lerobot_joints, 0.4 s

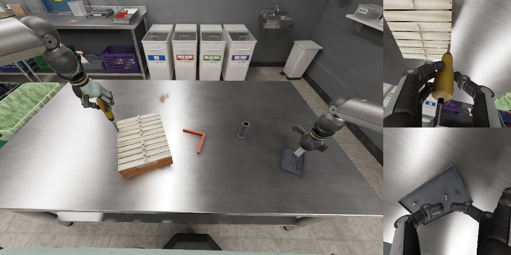R joints 92 59 -120 71 -64 10 160, 536 -518 28, 0 0 -100, 56 -83 0, 12, tips 0 -16 129, 23 103 129, 0 14 130, -23 102 129. L joints 118 53 -118 88 -73 8 50, 626 396 251, 25 2 -97, -27 96 -6, 30, tips 0 20 143, 23 -13 144, 0 -28 146, -23 -16 145. Torso joints 712. Base. Camera 133 0 676, 66 1 -75, 2 -100 0
{"right_j1.pos": 91.7, "right_j2.pos": 58.6, "right_j3.pos": -119.5, "right_j4.pos": 71.0, "right_j5.pos": -63.5, "right_j6.pos": 9.8, "right_j7.pos": 160.4, "right_grip.pos": 9, "right_thumb_x.pos": 0.0, "right_thumb_y.pos": -15.5, "right_thumb_z.pos": 128.6, "right_index_x.pos": 23.0, "right_index_y.pos": 103.0, "right_index_z.pos": 128.8, "right_middle_x.pos": 0.0, "right_middle_y.pos": 13.7, "right_middle_z.pos": 130.4, "right_ring_x.pos": -23.0, "right_ring_y.pos": 102.3, "right_ring_z.pos": 129.2, "left_j1.pos": 118.0, "left_j2.pos": 53.0, "left_j3.pos": -118.1, "left_j4.pos": 87.7, "left_j5.pos": -73.5, "left_j6.pos": 8.0, "left_j7.pos": 50.1, "left_grip.pos": 24, "left_thumb_x.pos": 0.0, "left_thumb_y.pos": 20.0, "left_thumb_z.pos": 143.4, "left_index_x.pos": 23.0, "left_index_y.pos": -13.5, "left_index_z.pos": 143.7, "left_middle_x.pos": 0.0, "left_middle_y.pos": -28.1, "left_middle_z.pos": 145.8, "left_ring_x.pos": -23.0, "left_ring_y.pos": -16.1, "left_ring_z.pos": 144.7, "t1.pos": 712.1, "forward.pos": 0.0, "left.pos": 0.0, "turn_left.pos": 0.0}

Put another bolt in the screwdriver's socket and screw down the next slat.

{"right_j1.pos": 91.7, "right_j2.pos": 58.5, "right_j3.pos": -119.5, "right_j4.pos": 70.9, "right_j5.pos": -63.5, "right_j6.pos": 9.8, "right_j7.pos": 160.4, "right_grip.pos": 9, "right_thumb_x.pos": 0.0, "right_thumb_y.pos": -16.1, "right_thumb_z.pos": 128.8, "right_index_x.pos": 23.0, "right_index_y.pos": 103.1, "right_index_z.pos": 129.0, "right_middle_x.pos": 0.0, "right_middle_y.pos": 13.8, "right_middle_z.pos": 130.3, "right_ring_x.pos": -23.0, "right_ring_y.pos": 102.6, "right_ring_z.pos": 128.9, "left_j1.pos": 117.6, "left_j2.pos": 53.2, "left_j3.pos": -118.3, "left_j4.pos": 87.9, "left_j5.pos": -72.9, "left_j6.pos": 7.5, "left_j7.pos": 50.2, "left_grip.pos": 13, "left_thumb_x.pos": 0.0, "left_thumb_y.pos": -5.2, "left_thumb_z.pos": 132.3, "left_index_x.pos": 23.0, "left_index_y.pos": -10.4, "left_index_z.pos": 142.7, "left_middle_x.pos": 0.0, "left_middle_y.pos": 0.5, "left_middle_z.pos": 135.0, "left_ring_x.pos": -23.0, "left_ring_y.pos": -6.5, "left_ring_z.pos": 140.9, "t1.pos": 711.8, "forward.pos": 0.0, "left.pos": 0.0, "turn_left.pos": 0.0}
